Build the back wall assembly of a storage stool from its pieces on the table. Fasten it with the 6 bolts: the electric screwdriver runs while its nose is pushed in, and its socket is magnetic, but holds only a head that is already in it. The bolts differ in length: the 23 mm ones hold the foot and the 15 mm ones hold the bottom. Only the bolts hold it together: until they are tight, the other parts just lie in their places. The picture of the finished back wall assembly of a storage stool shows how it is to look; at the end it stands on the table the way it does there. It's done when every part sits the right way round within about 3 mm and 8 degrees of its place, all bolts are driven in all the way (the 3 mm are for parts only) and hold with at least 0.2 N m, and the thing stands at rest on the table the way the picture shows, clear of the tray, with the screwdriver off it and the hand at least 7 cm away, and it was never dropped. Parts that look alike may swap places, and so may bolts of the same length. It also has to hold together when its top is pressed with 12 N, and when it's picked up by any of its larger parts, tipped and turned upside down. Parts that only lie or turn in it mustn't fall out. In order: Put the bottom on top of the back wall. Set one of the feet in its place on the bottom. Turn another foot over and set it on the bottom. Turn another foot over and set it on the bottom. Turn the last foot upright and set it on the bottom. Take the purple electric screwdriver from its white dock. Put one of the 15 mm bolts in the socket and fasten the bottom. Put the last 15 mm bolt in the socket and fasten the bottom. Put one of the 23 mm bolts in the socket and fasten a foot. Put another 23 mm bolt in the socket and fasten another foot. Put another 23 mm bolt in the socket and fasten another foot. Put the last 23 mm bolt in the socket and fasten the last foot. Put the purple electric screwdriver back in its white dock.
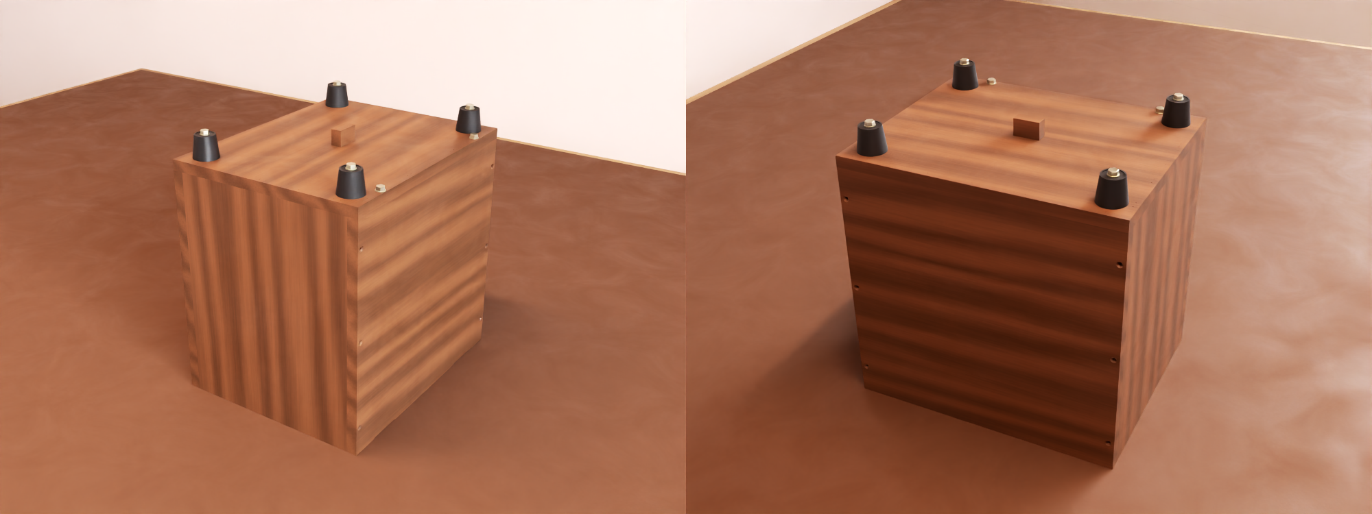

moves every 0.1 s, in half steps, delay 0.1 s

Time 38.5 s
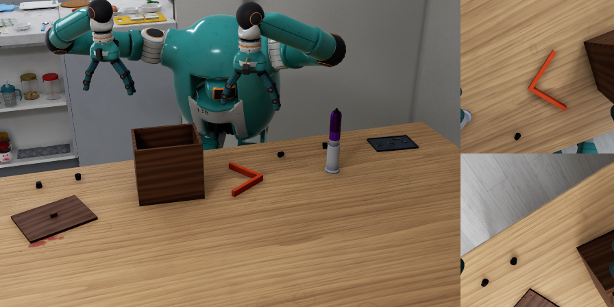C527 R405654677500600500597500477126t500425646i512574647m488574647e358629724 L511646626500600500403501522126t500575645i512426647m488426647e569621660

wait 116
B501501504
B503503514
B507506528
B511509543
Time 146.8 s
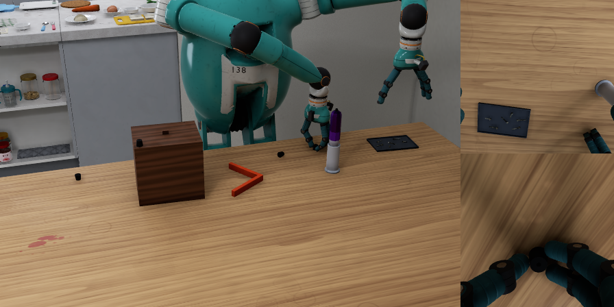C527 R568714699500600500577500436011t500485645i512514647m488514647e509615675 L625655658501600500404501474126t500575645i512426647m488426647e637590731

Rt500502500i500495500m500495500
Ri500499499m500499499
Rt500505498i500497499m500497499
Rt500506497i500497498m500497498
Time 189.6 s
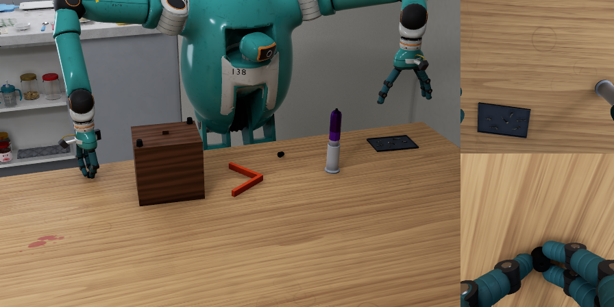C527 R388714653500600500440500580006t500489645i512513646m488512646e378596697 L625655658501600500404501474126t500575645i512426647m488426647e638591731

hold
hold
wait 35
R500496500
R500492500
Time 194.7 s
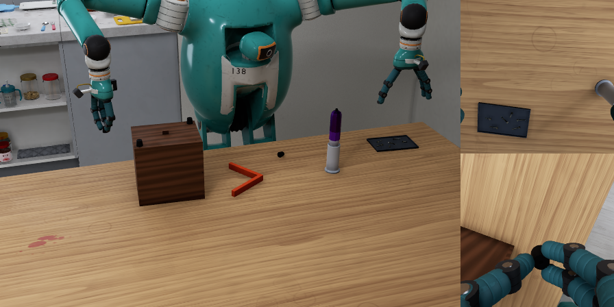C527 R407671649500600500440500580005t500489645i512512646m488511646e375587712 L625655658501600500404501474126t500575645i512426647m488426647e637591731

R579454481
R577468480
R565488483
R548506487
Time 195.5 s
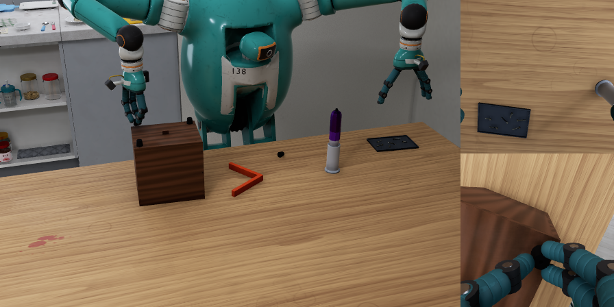C527 R430665643500600500440500580005t500489645i512512646m488511646e381587695 L625655658501600500404501474126t500575645i512426647m488426647e637591731

R498506498
hold
hold
hold
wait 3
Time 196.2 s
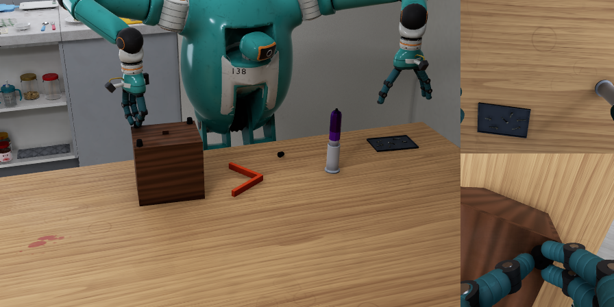C527 R430666643500600500440500580005t500489645i512512646m488511646e381587695 L625655658501600500404501474126t500575645i512426647m488426647e637591731

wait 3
R498500502
R498502502
R500506502
R500508502
R500508500m500498499
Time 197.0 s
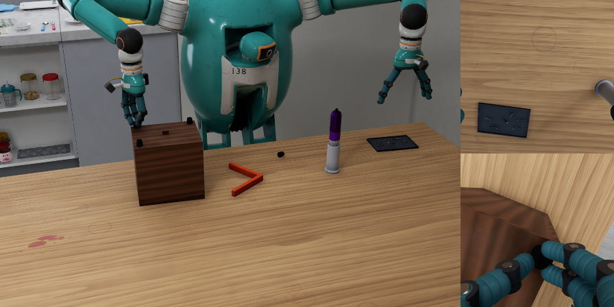C527 R430667643500600500440500580005t500489645i512512646m488511646e381587695 L625655658501600500404501474126t500575645i512426647m488426647e637591731

Rt500501500i500499500m500499500
Rt500499500i500501500m500501500
Rt500497500i500503500m500503500
Rt500496500i500504500m500504500
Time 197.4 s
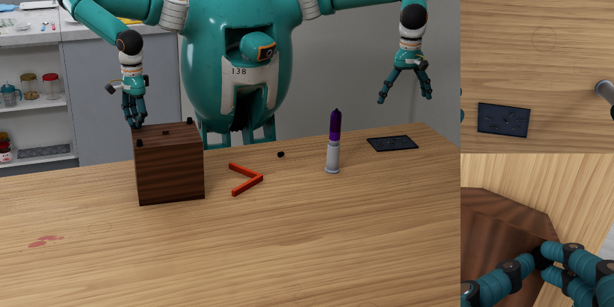C527 R430667643500600500440500580004t500489645i512511646m488510646e381587695 L625655658501600500404501474126t500575645i512426647m488426647e637591731

Rt500491500i500508500m500508500
hold
Rt500494500m500506500
Rt500497500
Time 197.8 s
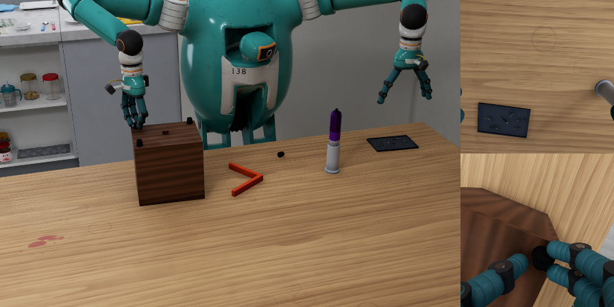C527 R430668643500600500440500580020t500481645i512519646m488518646e381587695 L625655658501600500404501474126t500575645i512426647m488426647e637591731

hold
hold
R500492500
R502480500
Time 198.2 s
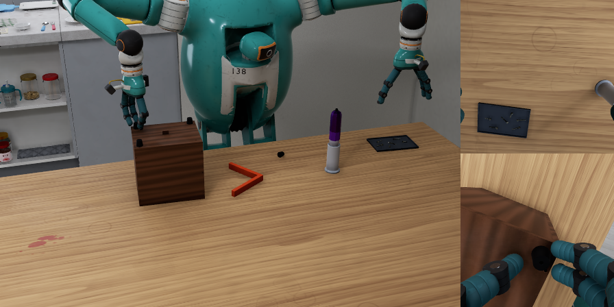C527 R430667643500600500440500580024t500479645i512520646m488520646e381587695 L625655658501600500404501474126t500575645i512426647m488426647e637591731

R502470500
R502468498
R500476498
R500490500
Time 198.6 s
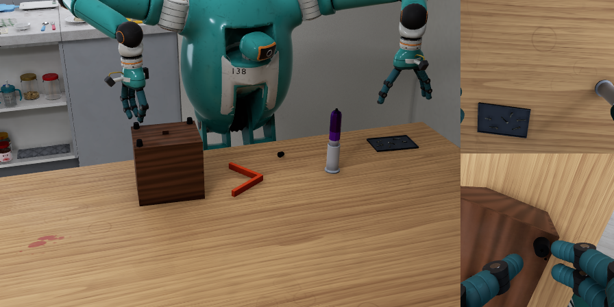C527 R430661643500600500440500580024t500479645i512520646m488520646e381586696 L625655658501600500404501474126t500575645i512426647m488426647e637591731

hold
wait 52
R500498500
R502494500500494500500
R504490503500486500500
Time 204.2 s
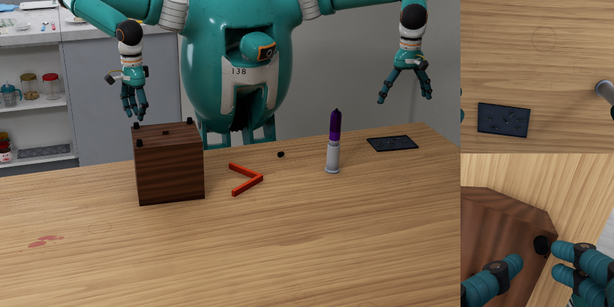C527 R430661643500600500440500580024t500479645i512520646m488520646e380586696 L625655658501600500404501474126t500575645i512426647m488426647e637591731

R513484506500474500500
R527476512500462500500
R546474518500448500500
R561478527500438500500
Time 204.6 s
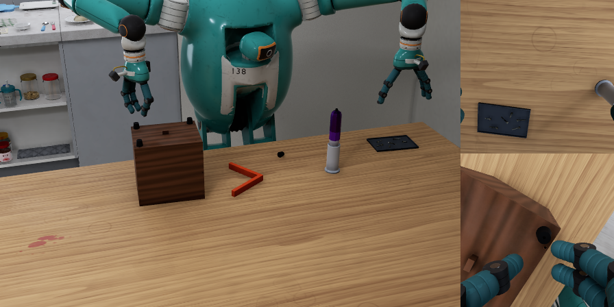C527 R433657644500600500426500567024t500479645i512520646m488520646e381586696 L625655658501600500404501474126t500575645i512426647m488426647e637591731

R570484532500436500500
R578490533500436500500
R582498534502434500500e535490450
R582506532502434500500 Le502502500
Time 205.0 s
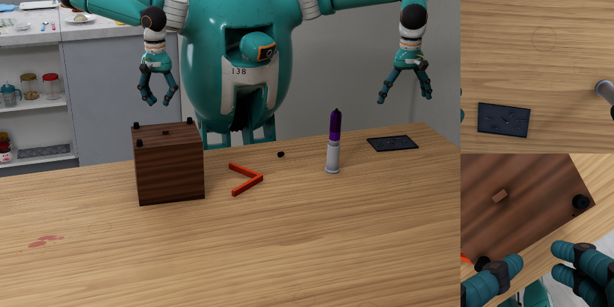C527 R448653651500600499403500526024t500479645i512520646m488520646e385585689 L625655658501600500404501474126t500575645i512426647m488426647e637591731

R582510532500434498500e546492442
R582520534502434498500 Le505508497
R583510530498436498500e558498443
R582514532498436498500
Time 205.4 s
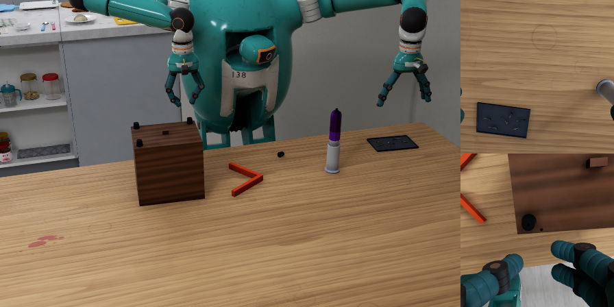C527 R466656658500600501403500475024t500479645i512520646m488520646e396583676 L625657658501600501404501474126t500575645i512426647m488426647e638592730

R580536537504434501500
R584526532500434500500
R582528532500436500500
R578530533500436498500e589514454
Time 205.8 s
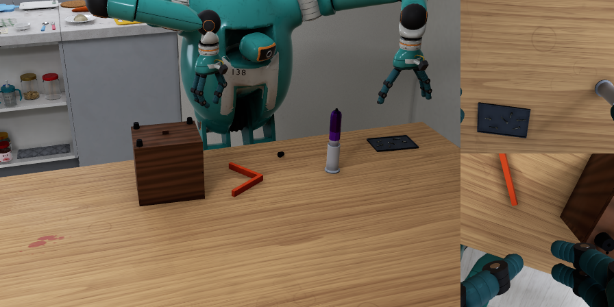C527 R487661666499600500431499427024t500479645i512520646m488520646e417586659 L625655657501600500404501474126t500575645i512426647m488426647e638591731

R576532533500434498500
R576534533500434498500
R576538535500434498500
R576540533500436500500
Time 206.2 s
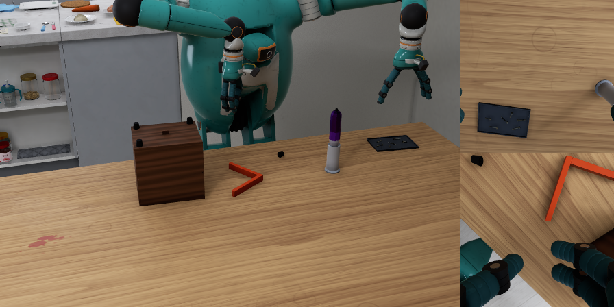C527 R502668672500600500469500405024t500479645i512520646m488520646e433590653 L625655658501600500404501474126t500575645i512426647m488426647e638591731

R574544533500436500500e595530487
R573548530500434498500
R569550528500434498500
R565554525500434500500
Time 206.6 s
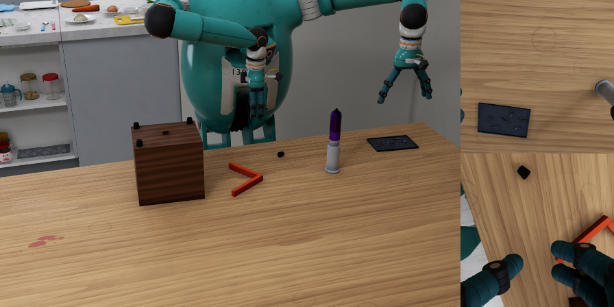C527 R519677679499600500518500402024t500479645i512520646m488520646e454597649 L625655658501600500404501474126t500575645i512426647m488426647e638591731

R561556523500434498500
R555562524500436498500
R548564521500434498500
R540566518500434500500
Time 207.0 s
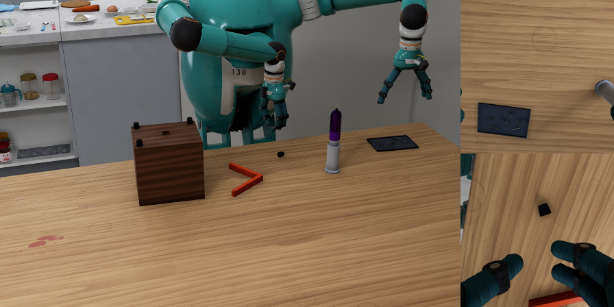C527 R532690684499600501563501422024t500479645i512520646m488520646e470607651 L625655658501600500404501474126t500575645i512426647m488426647e638591731

R531562512500438498500e542532516
R519558507498444498500
R510546503498458498500
R504532503500470500500
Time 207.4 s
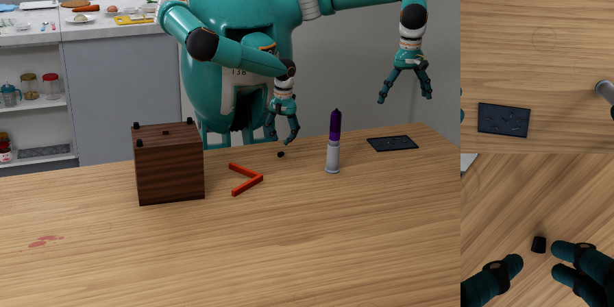C527 R539704687499600500591501459024t500479645i512520646m488520646e480615654 L625655658501600500404501474126t500575645i512426647m488426647e638591731

R502516502500482500500
R500510500
hold
hold
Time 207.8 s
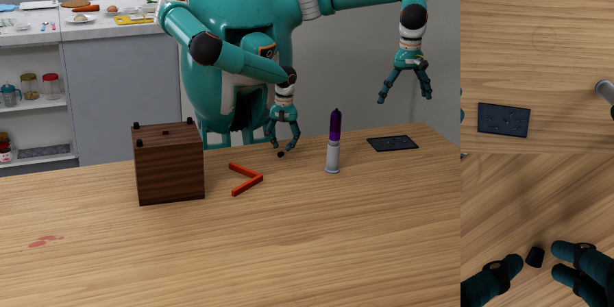C527 R540709687499600500596501474024t500479645i512520646m488520646e481617655 L625655658501600500404501474126t500575645i512426647m488426647e638591731

hold
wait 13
R500502502
R500508502
R502514502500498498500
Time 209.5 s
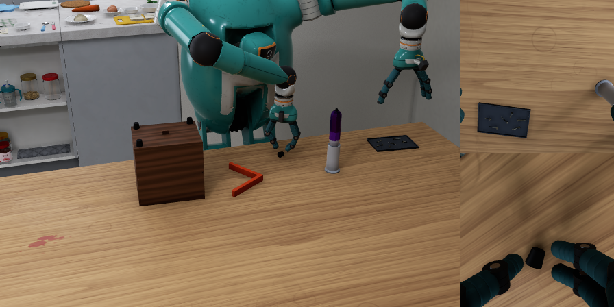C527 R539709688499600500596501473024t500479645i512520646m488520646e481618655 L625655658501600500404501474126t500575645i512426647m488426647e638591731

R502518502
R500522502t500505500i500496500m500496500
R500518500m500491500
R500510500i500496500m500496500
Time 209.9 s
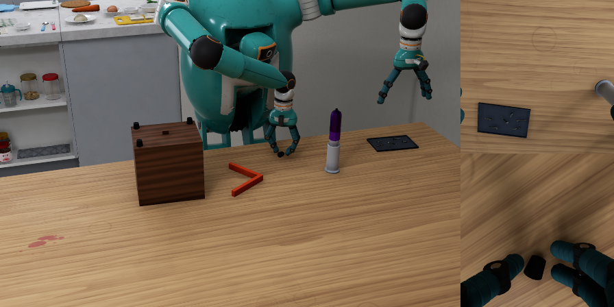C527 R540713688500600500597500474020t500481645i512519646m488519646e481620655 L625655658501600500404501474126t500575645i512426647m488426647e638591731

R500504500t500505500i500496500m500496500
Rt500505500i500496500m500497500
Ri500496500
Rt500501500i500499500m500499500
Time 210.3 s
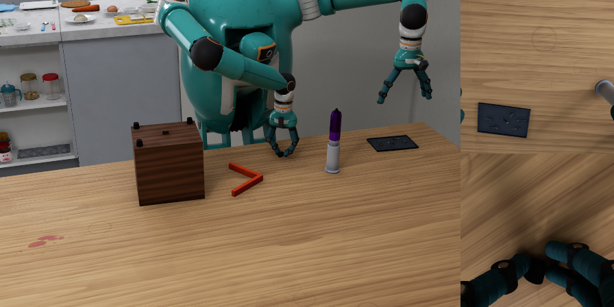C527 R540714688500600500597500474011t500486646i512514646m488514647e482621655 L625655658501600500404501474126t500575645i512426647m488426647e638591731

Rt500503498i500498499m500497498
hold
Rt500506498i500497499m500495498
Rt500505499
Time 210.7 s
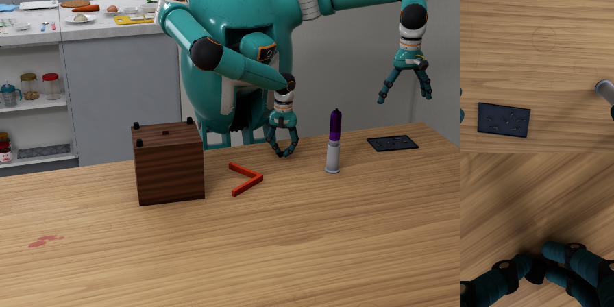C527 R540714688500600500597500474009t500487645i512512646m488514646e482621655 L625655658501600500404501474126t500575645i512426647m488426647e638591731

Rt500504499
Rm500494499
hold
R500500498502502498500m500495499
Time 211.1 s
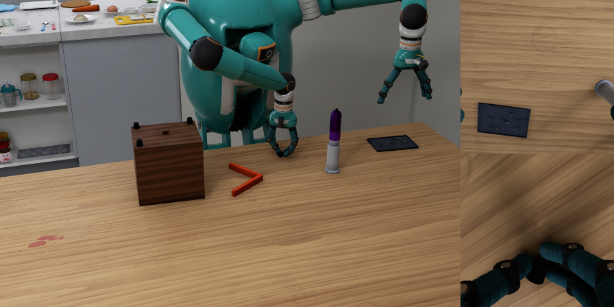C527 R540714688500600500597500474007t500488645i512510645m488514647e482621655 L625655658501600500404501474126t500575645i512426647m488426647e638591731

R499496496509510491500t500502499i500501500
R497494494516518484500
R495494491526526475500
R493494489531532468500
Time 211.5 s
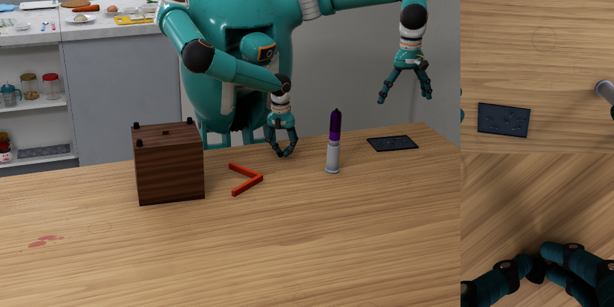C527 R540713687509599508593494465008t500487645i512511645m488514647e476622653 L625655658501600500404501474126t500575645i512426647m488426647e638591731

R491496489529534466500
R491498493527534463500
R489500494524534461500
R489500494522534459500
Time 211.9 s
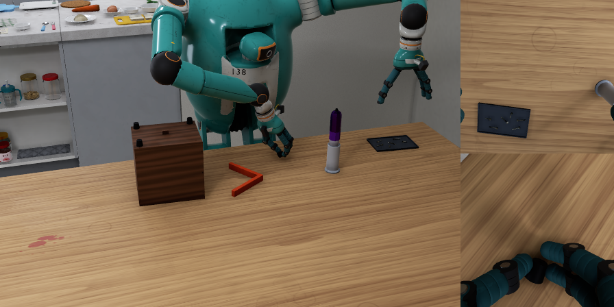C527 R538712685539589523577481440008t500487645i512511645m488514647e453630651 L625655658501600500404501474126t500575645i512426647m488426647e638591731

R488502496520532458500
R488504496516532460500
R488506498513530461500
R488508500510524469500
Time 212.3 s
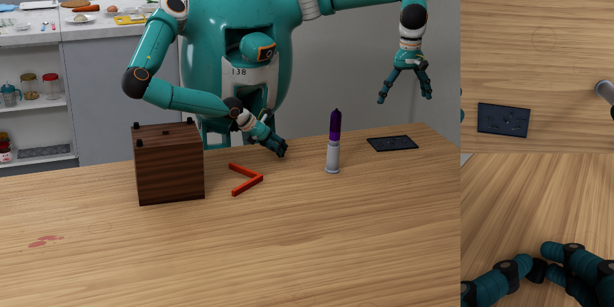C527 R537712685569570520553471420008t500488645i512511645m488514647e430643658 L625655658501600500404501474126t500575645i512426647m488426647e638591731

R490508499504514482500t500501500
R492506499m500497499
R494506499t500501500m500499500
R496504499500500500500t500499500i500501500m500501500
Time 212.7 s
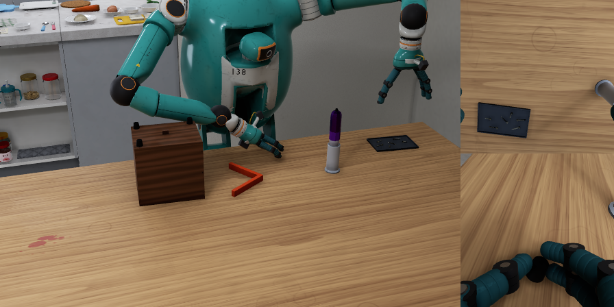C527 R534713684578561515542468415008t500487645i512511645m488514647e419652666 L625655658501600500404501474126t500575645i512426647m488426647e638591731

Rt500497500i500503500m500503500
R500502500t500496500i500505500m500504500
Rt500494500i500507501m500505500
R500500500t500495500
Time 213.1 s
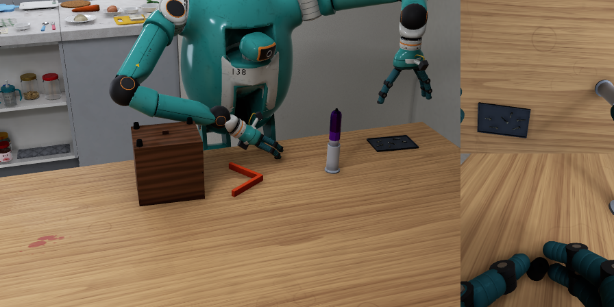C527 R534713684578560515542468415014t500484645i512514645m488517647e419652666 L625655658501600500404501474126t500575645i512426647m488426647e638591731

R500496500t500495500i500504501m500502499
R500494500499500506500t500496500
R502490500495500520500i500502500
R504488501493500535500t500499500
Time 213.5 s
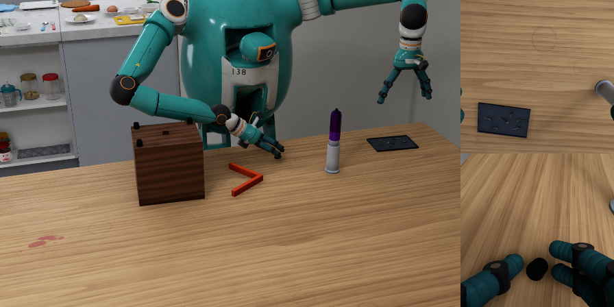C527 R534713684576563515543469415023t500479645i512519646m488520646e419652666 L625655658501600500404501474126t500575645i512426647m488426647e638591731

R506488499491500551500i500501500
R508490501488500561500
R506490501487500565500
R504490501487500565500
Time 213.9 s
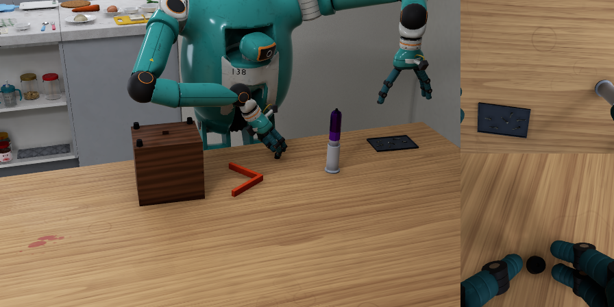C527 R535711684546588509553481417024t500478645i512520646m488520646e434646658 L625655658501600500404501474126t500575645i512426647m488426647e638591731

R506490501487500563500
R506492503488500555500
R502494502491500537500
R500496502495500520500
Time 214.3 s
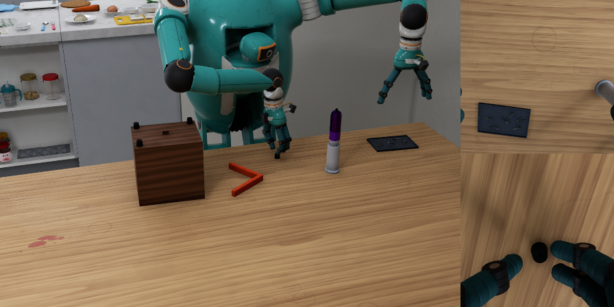C527 R535709684506600501557497418024t500478645i512520646m488520646e462637654 L625655658501600500404501474126t500575645i512426647m488426647e637591731

hold
hold
hold
hold
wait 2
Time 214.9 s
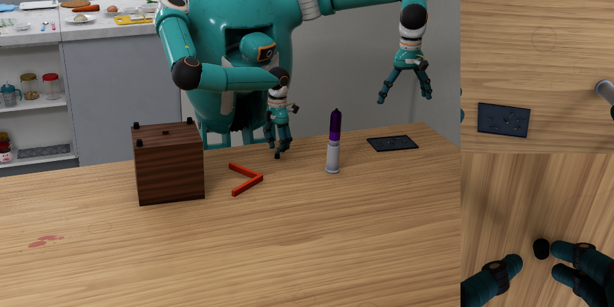C527 R534709684500600500557500418024t500478645i512520646m488520646e467635654 L625655658501600500404501474126t500575645i512426647m488426647e638591731

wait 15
R502506498
R503512496
R502518498
R502522500t500502500i500498500m500498500
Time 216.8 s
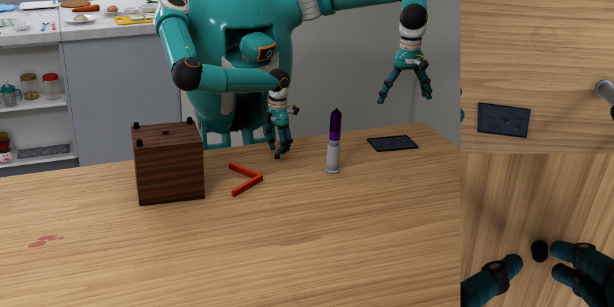C527 R535710684500600500557500418024t500478645i512520646m488520646e468636655 L625655658501600500404501474126t500575645i512426647m488426647e638591731

R502520500t500504500i500496500m500496500
R500512500t500504500m500496500
Rt500504500i500496500m500496500
Rt500504500i500496500m500496500
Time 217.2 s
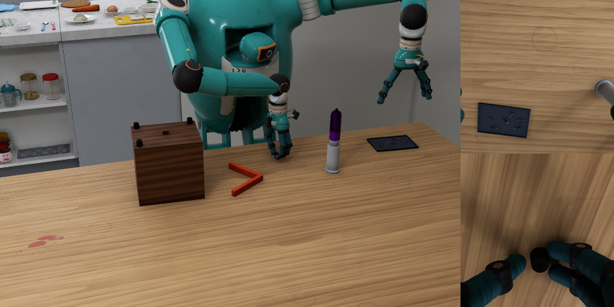C527 R535714684500600500557500418017t500482645i512516646m488517646e468638655 L625655658501600500404501474126t500575645i512426647m488426647e638591731

Rt500504500i500496500m500496500
Rt500504500i500496500m500496500
Rt500504500i500496500m500496500
Rt500504500i500496500m500495500
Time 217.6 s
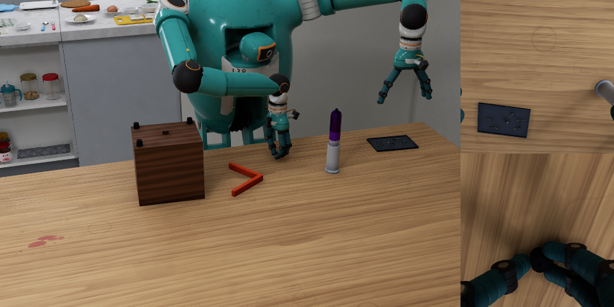C527 R535714684500600500557500418009t500486645i512512646m488512647e468638655 L625655658501600500404501474126t500575645i512426647m488426647e638591731

Rt500501500i500499500m500499500
Rt500504498i500498499m500498499
Ri500497498m500497498
Rt500506497i500495498m500495498
hold
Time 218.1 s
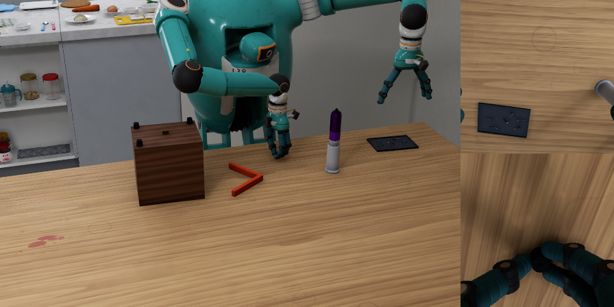C527 R535714684500600500557500418007t500487645i512512646m488512646e468638655 L625655658501600500404501474126t500575645i512426647m488426647e638591731

Rt500505499i500496499m500496499
hold
hold
Rt500505498
